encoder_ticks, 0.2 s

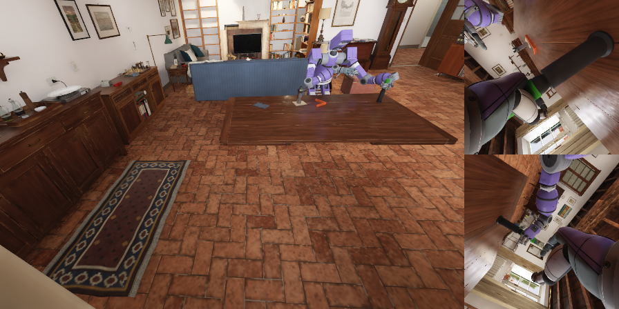R joints 81 19 -66 133 1 -56 -37, 471 131 994, 97 23 -7, -23 97 2, 26, tips 15 19 125, 15 75 125, 6 44 74, -10 40 66. L joints 65 34 16 73 92 -78 -153, 656 364 914, 98 -16 -15, 18 98 13, 0, tips 15 -38 122, 18 -47 124, 6 -41 77, -10 -38 74. Torso joints 317. Base. Camera 2594 -933 1571, -80 -9 -59, -7 100 -5
2968,2268,1301,3567,2054,1412,1625,26,15,19,125,15,75,125,6,44,74,-10,40,66,2788,2435,2228,2884,3095,1164,305,0,15,-38,122,18,-47,124,6,-41,77,-10,-38,74,317,0,0,2048

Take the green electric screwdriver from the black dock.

2969,2268,1301,3565,2055,1413,1624,25,15,19,125,15,75,125,6,44,74,-10,40,66,2795,2436,2226,2871,3098,1160,290,0,18,-59,113,22,-26,112,6,-42,73,-10,-41,66,317,0,0,2048
